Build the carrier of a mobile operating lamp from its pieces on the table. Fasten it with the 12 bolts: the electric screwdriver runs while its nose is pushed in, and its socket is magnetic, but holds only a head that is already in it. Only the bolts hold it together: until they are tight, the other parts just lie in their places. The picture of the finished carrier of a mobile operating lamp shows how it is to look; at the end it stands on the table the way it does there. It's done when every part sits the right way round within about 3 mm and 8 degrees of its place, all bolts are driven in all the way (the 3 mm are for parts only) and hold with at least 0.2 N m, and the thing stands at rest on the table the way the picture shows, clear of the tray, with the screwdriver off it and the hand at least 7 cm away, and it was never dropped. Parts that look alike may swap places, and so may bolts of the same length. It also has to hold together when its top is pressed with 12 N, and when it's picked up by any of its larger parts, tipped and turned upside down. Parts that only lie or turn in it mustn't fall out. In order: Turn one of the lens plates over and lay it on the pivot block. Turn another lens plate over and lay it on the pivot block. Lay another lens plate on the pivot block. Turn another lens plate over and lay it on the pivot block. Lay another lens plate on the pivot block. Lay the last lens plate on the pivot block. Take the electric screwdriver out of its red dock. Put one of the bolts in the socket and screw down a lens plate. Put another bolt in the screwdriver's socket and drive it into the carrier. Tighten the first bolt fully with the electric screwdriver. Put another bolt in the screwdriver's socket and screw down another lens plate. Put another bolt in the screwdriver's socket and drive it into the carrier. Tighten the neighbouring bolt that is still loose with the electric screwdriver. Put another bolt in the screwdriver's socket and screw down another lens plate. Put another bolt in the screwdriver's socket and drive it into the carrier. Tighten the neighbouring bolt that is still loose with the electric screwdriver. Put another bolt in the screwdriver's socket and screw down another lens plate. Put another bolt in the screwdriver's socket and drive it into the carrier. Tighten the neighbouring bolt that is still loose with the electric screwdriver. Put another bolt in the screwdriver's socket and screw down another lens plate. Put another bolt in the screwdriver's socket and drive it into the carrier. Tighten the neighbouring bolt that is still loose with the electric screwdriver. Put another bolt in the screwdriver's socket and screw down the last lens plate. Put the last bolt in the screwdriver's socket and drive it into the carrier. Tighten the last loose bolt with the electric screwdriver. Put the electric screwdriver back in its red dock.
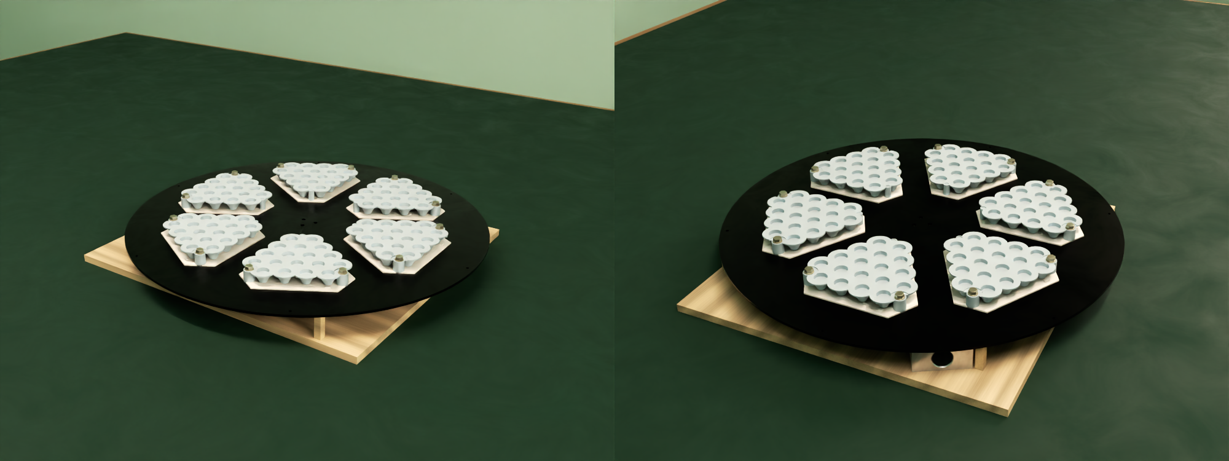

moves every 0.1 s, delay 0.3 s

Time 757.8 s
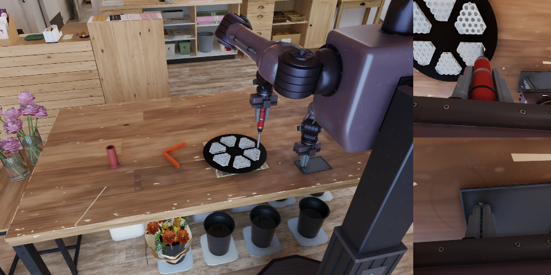C535 R611717509500600500595500530002e675608499 L560668530500600500598500520029e521556482

hold
hold
hold
hold
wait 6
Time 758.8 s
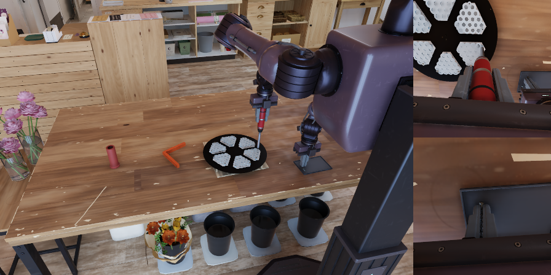C535 R611717509500600500595500530002e675608499 L561668529500600500598500520029e521556482

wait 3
L500499499
L500500499
L500501499
L500502499
L500501498
L500500498
hold
hold
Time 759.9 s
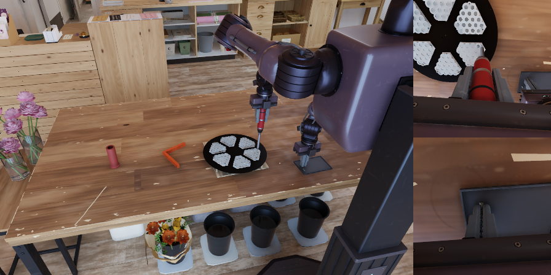C535 R611717509500600500595500530002e675608499 L560669529500600500598500520029e521557482

hold
hold
hold
L500500499
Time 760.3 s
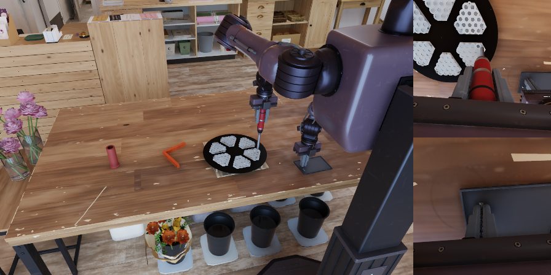C535 R611717509500600500595500530002e675608499 L560669529500600500598500520029e521557482

hold
hold
hold
hold
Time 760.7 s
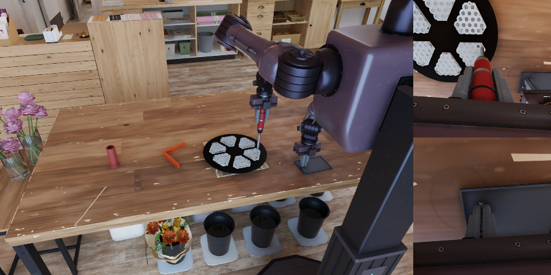C535 R611717509500600500595500530002e675608499 L560669529500600500598500520029e521557482

hold
hold
hold
hold
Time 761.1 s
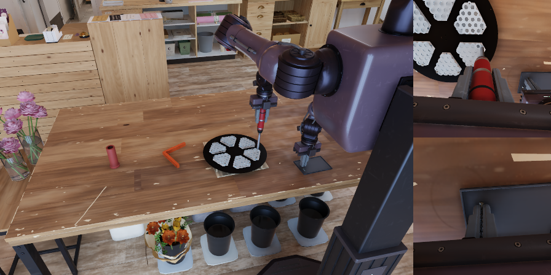C535 R611717509500600500595500530002e675608499 L560669529500600500598500520029e521557482

hold
hold
hold
hold
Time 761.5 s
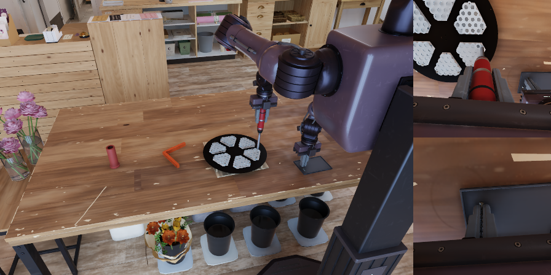C535 R611717509500600500595500530002e675608499 L560669529500600500598500520029e521557482

hold
hold
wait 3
L501500499
L502500499
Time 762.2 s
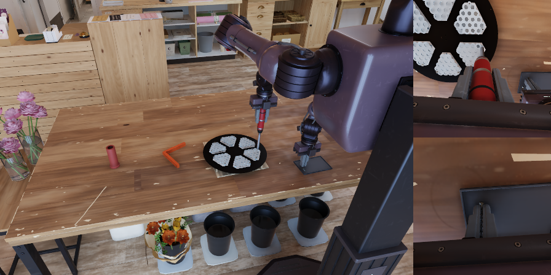C535 R611717509500600500595500530002e675608499 L560669529500600500598500520029e521557482

L503500499
L504500499
hold
L502499499
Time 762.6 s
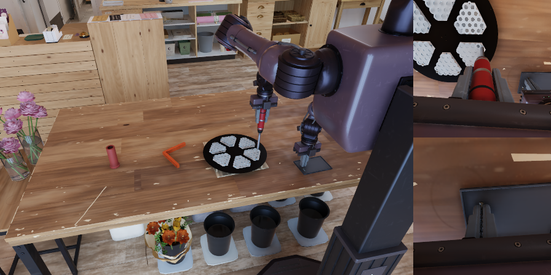C535 R611717509500600500595500530002e675608499 L561669529500600500598500520029e521557482

hold
hold
L499499499
L498499500
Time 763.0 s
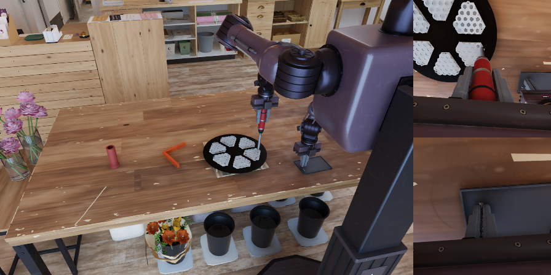C535 R611717509500600500595500530002e675608499 L562669529499600500598501520029e522557482

L497499500
hold
hold
hold
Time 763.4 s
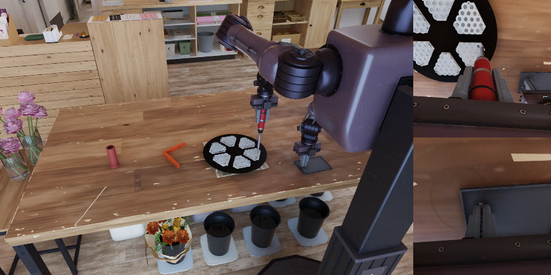C535 R611717509500600500595500530002e675608499 L561669530500600500598500520029e521557482

hold
hold
hold
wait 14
R501494499500500501500
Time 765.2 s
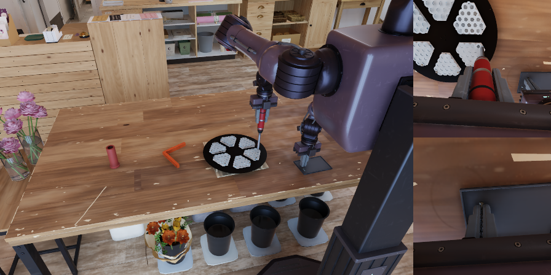C535 R611717509500600500595500530002e675608499 L561669530500600499598500520029e521558482

R501482500500499502500e507490506 L500500499
R497475501500493507500 L501502498
R492477502498486514500 L501503498
R489482504498481519500 L501503499
R488486505500478522500 L501503499
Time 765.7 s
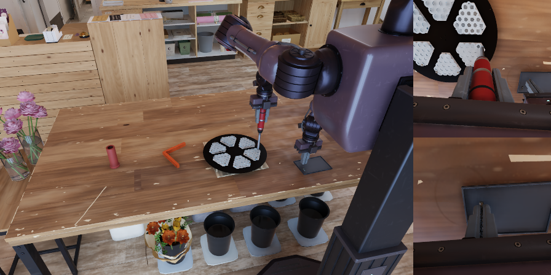C535 R611712509497600500595503532002e677606500 L561669530500600499598500520029e521558482

R488489506502478524500 L500503499
R488490506504478524500
R488490505506479525500 L500503499
R488489505508480525500
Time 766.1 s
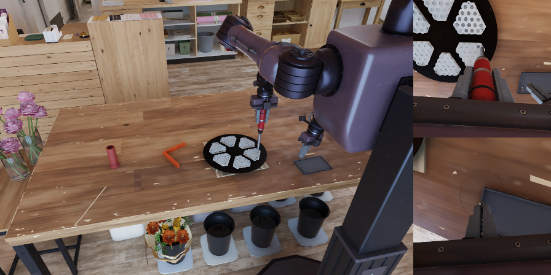C535 R606704511469595494576528558002e689600500 L561670530500600499598500520029e521558482

R489489506509482525500 L500503499
R489488506510483526500
R489488506512484526500 L499503499
R489487506514486526500
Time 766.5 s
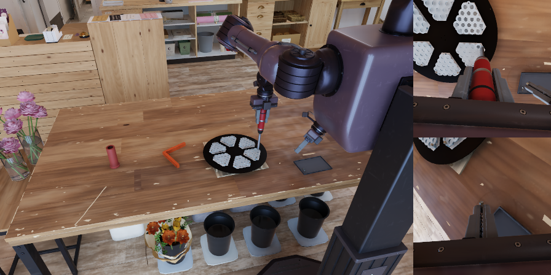C535 R601700514439578488540543581002e698599497 L561670530500600499598501520029e522558482

R489487504515488526500
R489487505515489526500 L500503499
R489487505515491525500
R490488505515494524500
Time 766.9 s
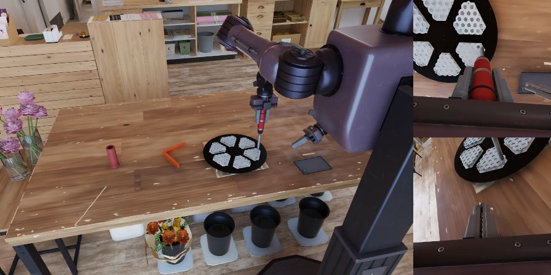C535 R596694517416552483503535594002e699602494 L561670530500600499598500520029e522558482

R493490504513496520500
R496493502510497514500 L500503498
R497495501506499508500
hold
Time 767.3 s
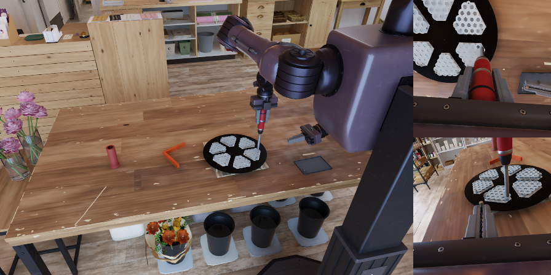C535 R592689519405525481483512598002e693609491 L561670530500600499598501520029e522558483

R500500499500500501500
L500503498
hold
hold
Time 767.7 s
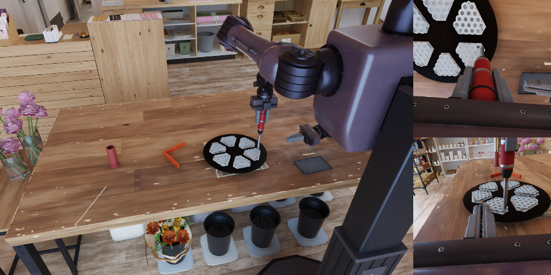C535 R591687520403513480480500598002e690613490 L561670530500600499598500520029e522558482

L500503498
hold
hold
L500503499
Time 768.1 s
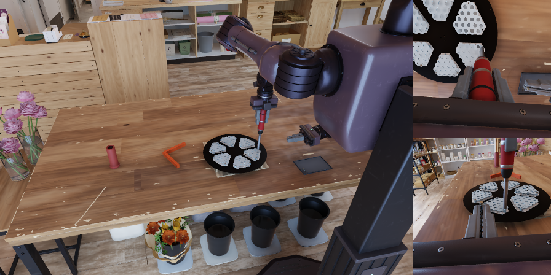C535 R591688520403513480480500598002e690614490 L561670530500600499598500520029e522558482

hold
hold
hold
hold
